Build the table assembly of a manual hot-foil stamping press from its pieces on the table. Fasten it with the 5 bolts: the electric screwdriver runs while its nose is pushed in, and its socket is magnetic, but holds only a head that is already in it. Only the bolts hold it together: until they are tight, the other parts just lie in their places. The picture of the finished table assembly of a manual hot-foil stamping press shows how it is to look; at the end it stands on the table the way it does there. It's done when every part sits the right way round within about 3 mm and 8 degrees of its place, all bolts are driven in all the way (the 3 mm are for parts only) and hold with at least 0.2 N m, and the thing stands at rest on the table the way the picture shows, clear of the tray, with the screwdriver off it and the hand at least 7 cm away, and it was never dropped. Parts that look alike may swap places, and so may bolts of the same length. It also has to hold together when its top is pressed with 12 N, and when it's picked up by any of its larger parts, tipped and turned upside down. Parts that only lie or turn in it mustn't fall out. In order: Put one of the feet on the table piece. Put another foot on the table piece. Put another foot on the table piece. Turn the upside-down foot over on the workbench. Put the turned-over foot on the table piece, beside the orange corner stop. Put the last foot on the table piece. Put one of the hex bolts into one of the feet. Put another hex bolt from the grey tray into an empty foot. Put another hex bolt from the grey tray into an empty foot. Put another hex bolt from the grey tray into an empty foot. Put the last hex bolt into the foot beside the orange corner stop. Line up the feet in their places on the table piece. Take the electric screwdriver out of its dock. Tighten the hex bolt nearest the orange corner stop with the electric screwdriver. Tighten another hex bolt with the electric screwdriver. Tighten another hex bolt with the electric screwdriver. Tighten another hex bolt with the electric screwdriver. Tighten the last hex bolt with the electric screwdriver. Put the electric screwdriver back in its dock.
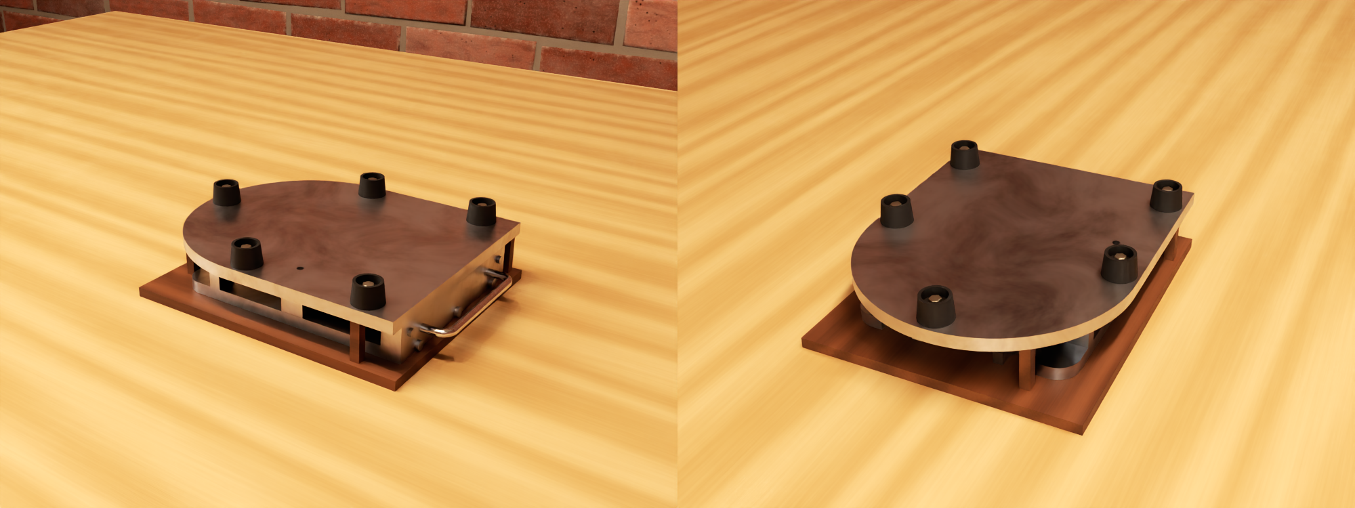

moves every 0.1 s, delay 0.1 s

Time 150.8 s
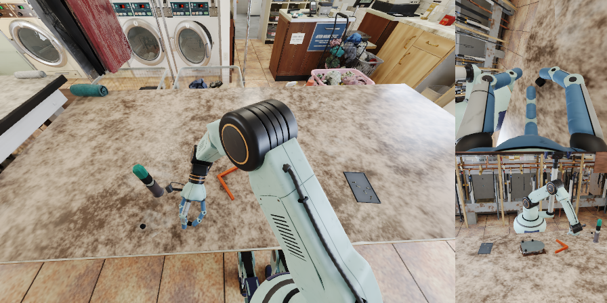C551 R463651290480557421515582555034t500475647i521512646m479512647e513547300

R500505500
R499505500
R500505500
R500504500
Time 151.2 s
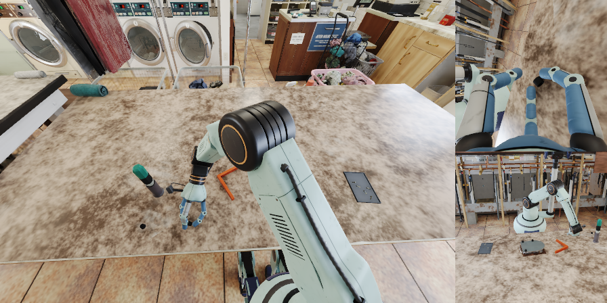C551 R463653290480557421515582555034t500475647i521512646m479512647e512548300

R500502500
R500502500
R500502500
R500502500
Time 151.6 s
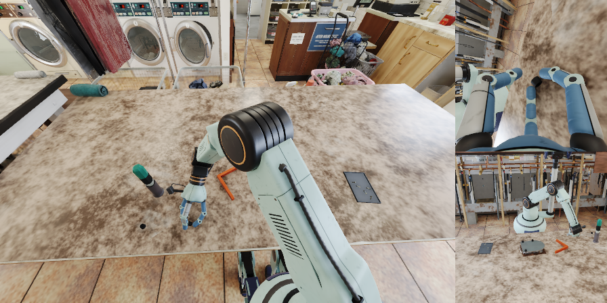C551 R463654290480557421515582555034t500475647i521512646m479512647e512549301

R500503500
R500500500i501501500m500501500
Ri501503501
hold
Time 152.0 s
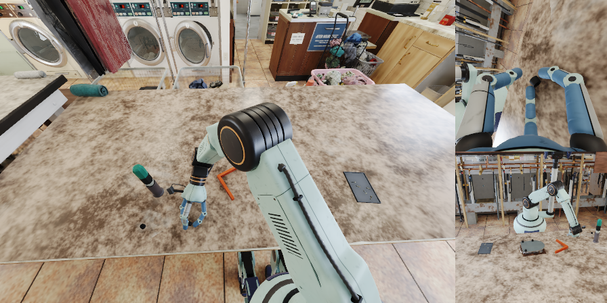C551 R463654290480557421515582555033t500475647i521511646m479512646e512549301

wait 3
Rt500503499i498500500m502499500
R500500499t500506499i496498500m504498500
Rt500505500
Rt500504500i496498500m504498500
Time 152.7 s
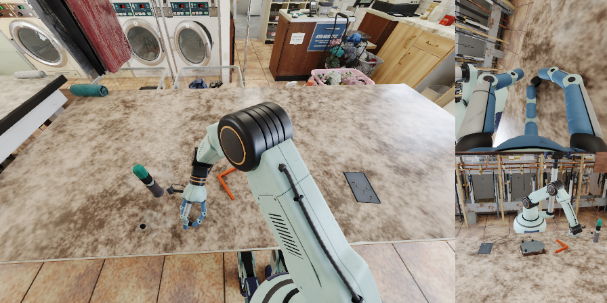C551 R463654290480557421515582555026t500479646i519510646m482511646e512549301

Rt500504500i496498500m504498500
Rt500505500i496498500m504498500
Rt500504500i496498500m504498500
Rt500504500i498499500m502499500
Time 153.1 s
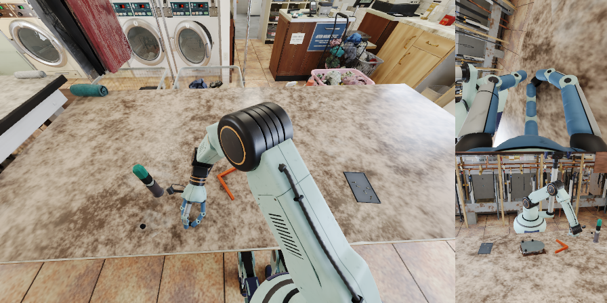C551 R463654290480557421515582555018t500484646i515509647m485509647e512549301

Rt500504500i500501500m500500499
Rt500504500i500501499m500500499
Rt500504500
Rt500504500
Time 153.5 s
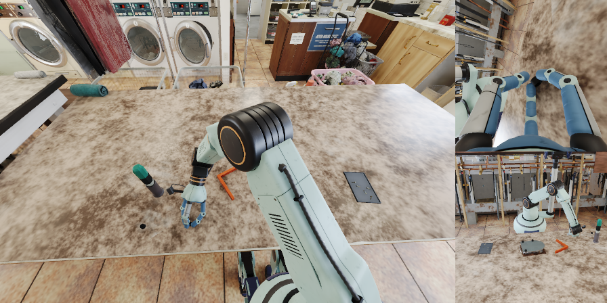C551 R463654290480557421515582555015t500489646i516509647m485509646e512549301

Rt500504500
Rt500504500
Rt500501500
Rt500502498i495497498m505497498
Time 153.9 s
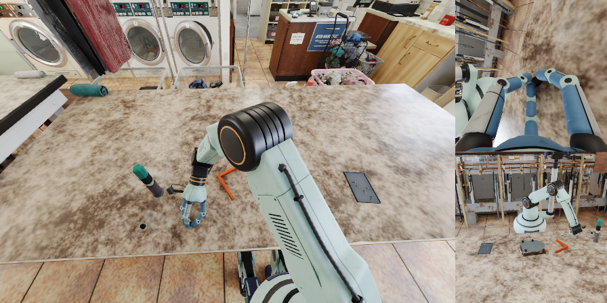C551 R463654290480557421515582555013t500493647i516509646m485509646e512549301

Rt500505497i491495496m509495496
Ri492495496
hold
Ri493497497m507497497
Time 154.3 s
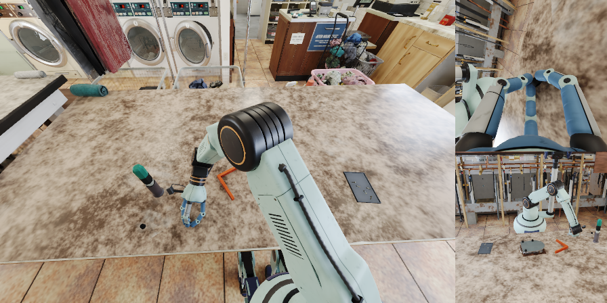C551 R463654290480557421515582555009t500494645i514507646m486507646e512549301

hold
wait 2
R500499500
R500497501
R500495500505500499500
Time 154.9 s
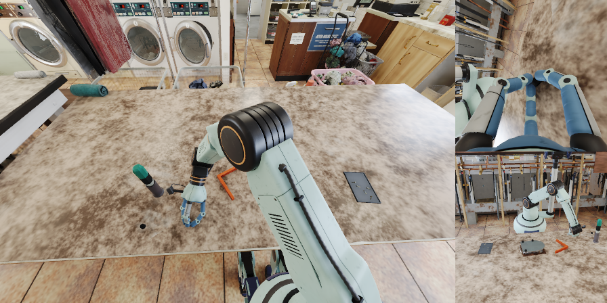C551 R463653290480557421515582555009t500495645i514507646m486507646e512548300

R500494498512500497500t500503498
R499495497516500496500t500503498i493497497m507497497
R499497497517500496500t500502499
R499499497517500495500
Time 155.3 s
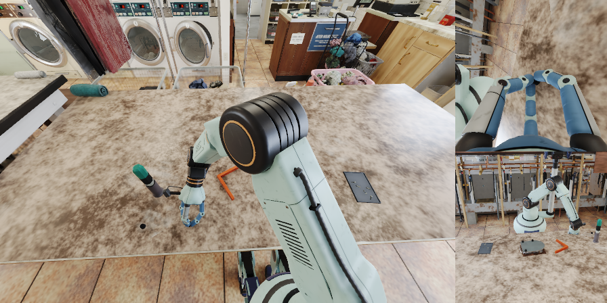C551 R463652289483573434519568571005t500497644i513506645m488506645e514538293

R499499497517500495500
R499499497517500495500
R499500497517500496500
R499500497517500496500
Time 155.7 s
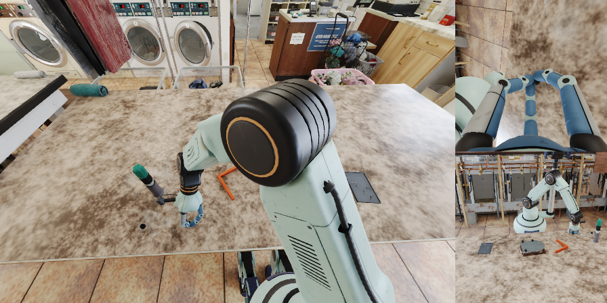C551 R463652289489588455523547585005t500497644i513506645m488506645e515530284

R499499496517500495500
R500500497517500495500
R500500497517500496500
R499500497517500496500
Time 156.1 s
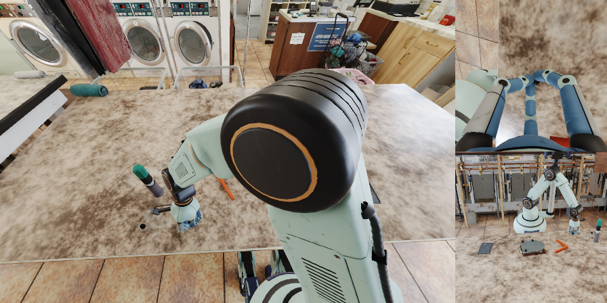C551 R463653288495597478526522594005t500497644i513506645m488506645e515525276

R499501497517500495500
R499501497517500495500
R499501497517500496500
R499501497517500496500
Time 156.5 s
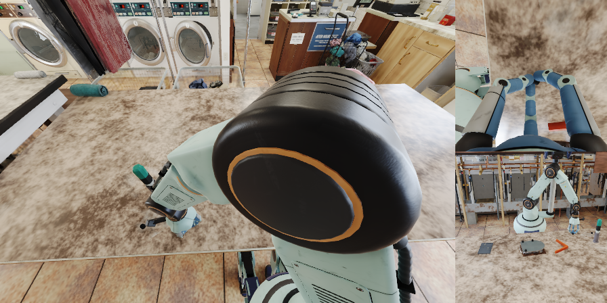C551 R463653288502600503526497597005t500497644i513506645m488506645e513522270

R499501498517500495500i493499497
R499501499512500497500m507499497
hold
hold
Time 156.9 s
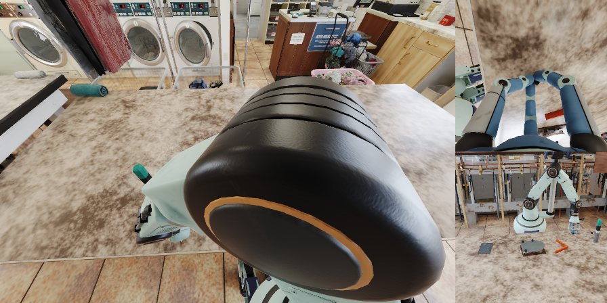C551 R463654287506598520525479595005t500497644i513506645m488506645e510522266

Ri494498497m506498497
hold
hold
R500501500
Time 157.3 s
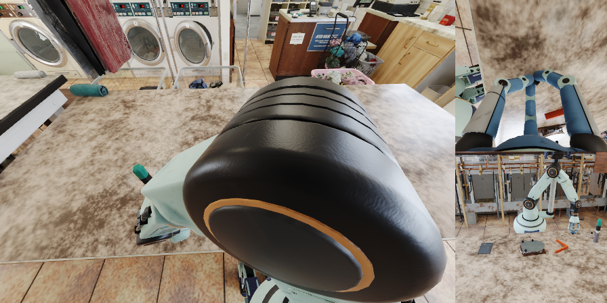C551 R463654287506598520525479595005t500497644i513506645m488506645e510522266

R500503500
R500503500
R500502500
R500500500
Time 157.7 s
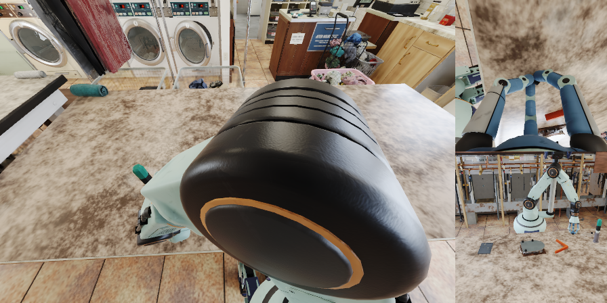C551 R463654287506598520525479595005t500497644i513506645m488506645e510523266

hold
hold
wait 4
R501500501
R501501501
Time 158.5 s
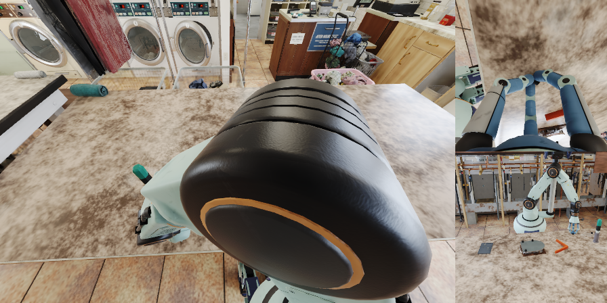C551 R463654287506598520525480595005t500497644i513506645m488506645e510523266

R501502501
R500500500
hold
hold
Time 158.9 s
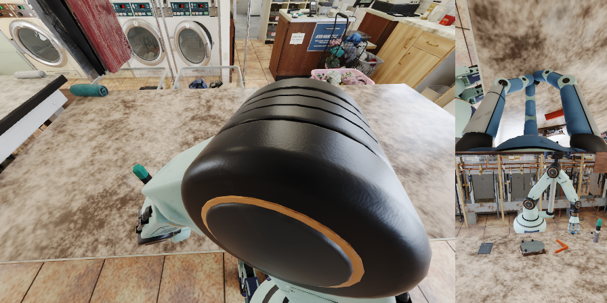C551 R463654288506598520525479595004t500497644i513506645m488505645e510523266

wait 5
Rt500501500i497499499m503499499
Rt500499500i501500500m499500500
Rt500498500i502501500m498501500
Rt500495500i504502500m496502500
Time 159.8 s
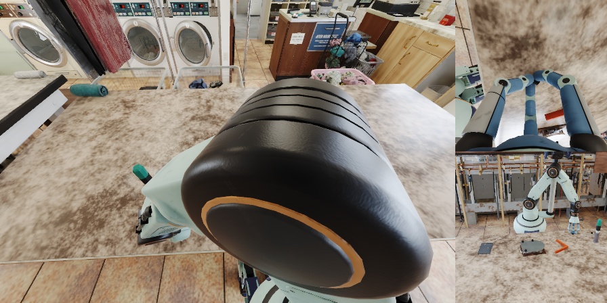C551 R463654288506598520525480595006t500496645i513506645m487506645e510523266

Rt500483501i511507501m489507501
Rt500481501i511507501m488508501
Rt500485501i506505501m493505501
Rt500493501i501502501m499502501
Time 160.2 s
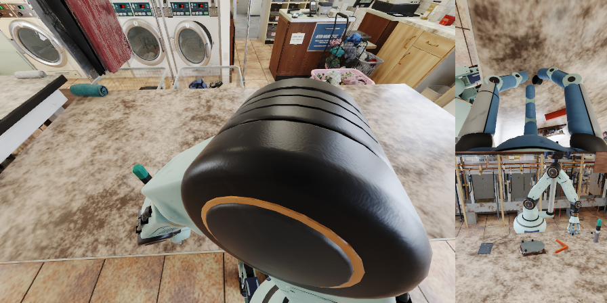C551 R463654288506598520525480595032t500479645i523512646m477512646e510523266

Rt500497501
hold
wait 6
R500499500
R501496500
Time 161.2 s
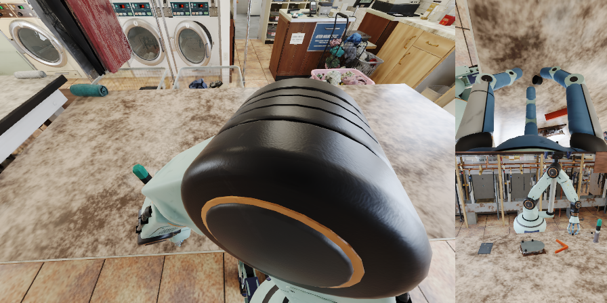C551 R463654288506598520525480595036t500475646i523513647m478513647e510523266

R501492501
R500489502498500500500
R500489503495500501500
R501493504492500502500
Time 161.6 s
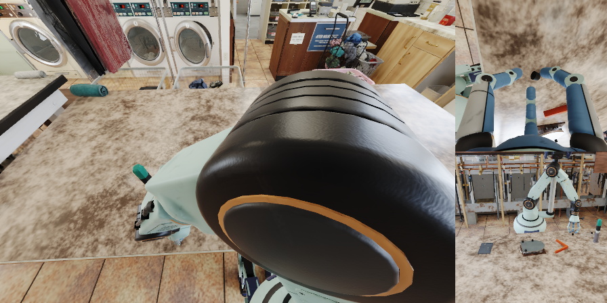C551 R463650288505599516525483595036t500475646i523513647m478513647e513521266

R501496505491500502500
R501498505491500502500
R501499504492500502500
R501499503495500502500
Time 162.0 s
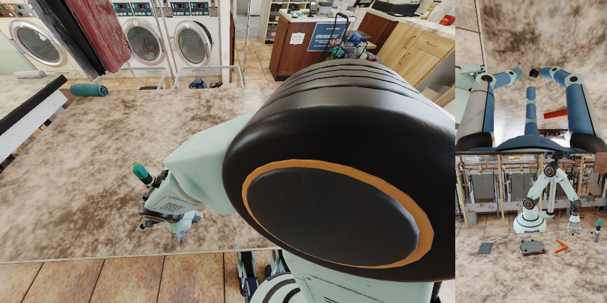C551 R464649290502600504525496597036t500475646i523513647m478513647e516520269

R500499502497500501500
R500499500497500501500
R500500500
hold
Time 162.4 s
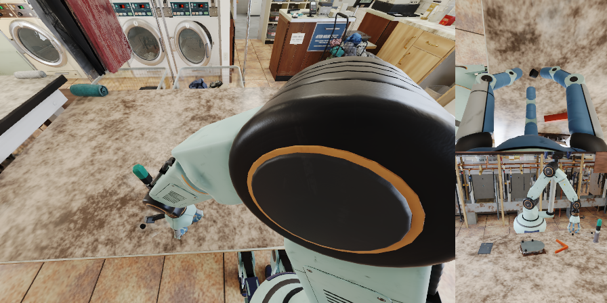C551 R464649290500600500526500597036t500475646i523513647m478513647e517520270

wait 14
Ri499499500m501500500
R500500501498500501500
R500499501495501501500
R501499502492501502500
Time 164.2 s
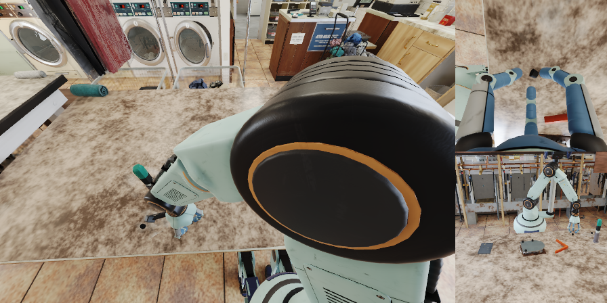C551 R464648290500600496526504596034t500475646i522512647m478513647e517521271

R502499502488501504500
R502499503485501505500
R501499503483501506500
R501499503482502506500
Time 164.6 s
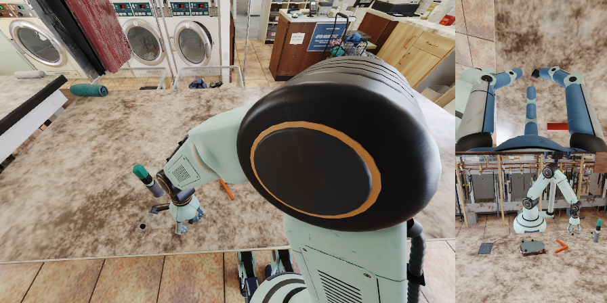C551 R464648291493597476527526593034t500475646i522512647m478513647e519523276

R500499503482502506500
R501499503482501505500
R501500503482501505500
R501500502482502506500
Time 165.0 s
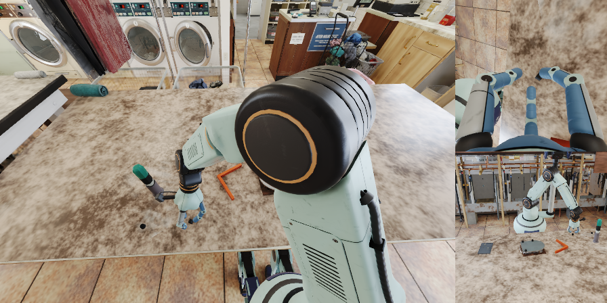C551 R464647291484586451526551582034t500475646i522512647m478513647e518528284

R501500502482502506500
R501499503483501505500
R501500503483501505500
R501500502485501504500
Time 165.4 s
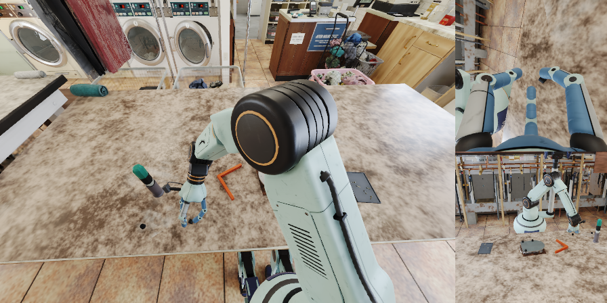C551 R464646292476569432522572565034t500475646i522512647m478513647e517537293

R501501501488501503500
R501505501491500502500
R500508500494500502500
R500510500
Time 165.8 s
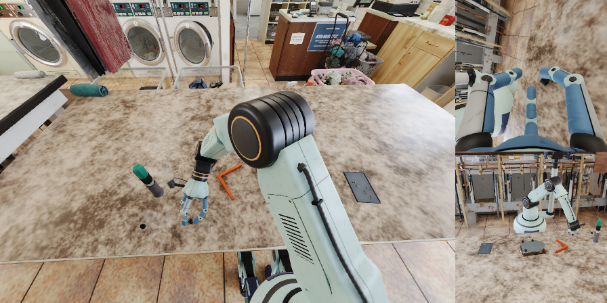C551 R464648292474558423520582554034t500475646i522512647m478513647e516543299

R500509500
R500507500
R500504500
hold
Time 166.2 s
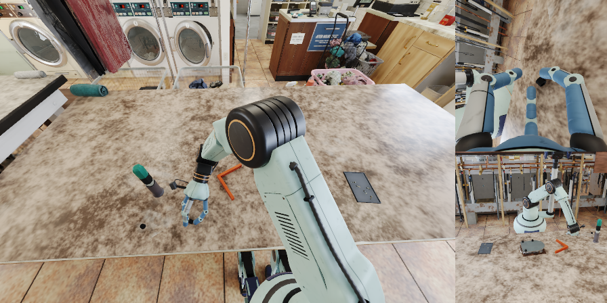C551 R464651292473557423520582554034t500475646i522512647m478513647e515546300

hold
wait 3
R500501501
R500503501
R500505500
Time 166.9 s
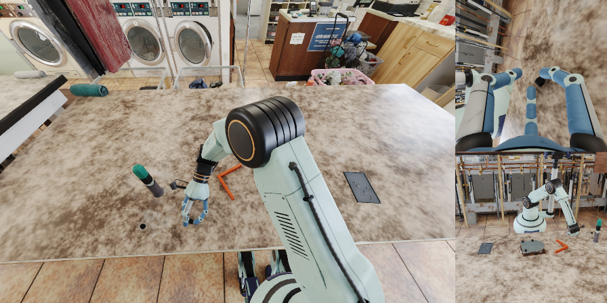C551 R464651292473557423520582554034t500475646i522512647m478513647e515546300

R500506500
R500505500
R500503500
R500502500
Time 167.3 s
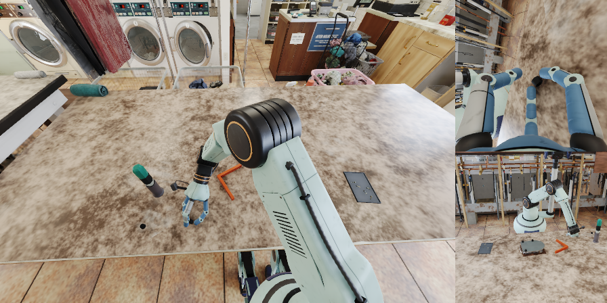C551 R464653292473557423520582554034t500475646i522512647m478513647e515547301

R500502500
R500503500
R501503499
R500499499i500501500
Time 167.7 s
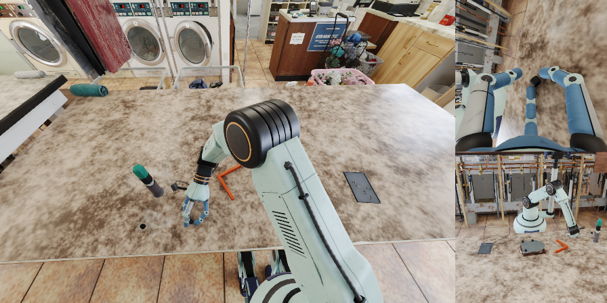C551 R465654292473557423520582554033t500475646i522511646m479511646e515548301

hold
Ri500502500
Ri500501500
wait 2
Rt500504500i496498500m504497500
Rt500505500
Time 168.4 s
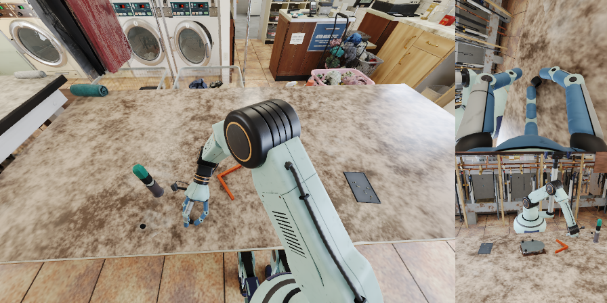C551 R464654292473557423520582554033t500475646i521512646m479512647e515547301

Ri496498500m505497500
Rt500505500i496497500m505497500
Rt500505500i496497500m505497500
Rt500505500i496497500m505497500
